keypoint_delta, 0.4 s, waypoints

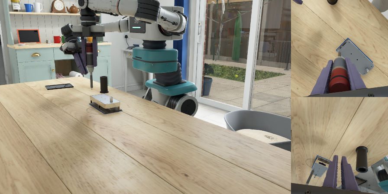R -323 236 1403, 39 81 -44, 63 11 77, 9. L -245 164 1197, 0 100 1, 100 0 -8, 31. Base. Camera 1112, 0 26 97, 100 0 0

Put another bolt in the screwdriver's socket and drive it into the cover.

R459498532483523532476525547 L500522498469500503532500498 B500500500
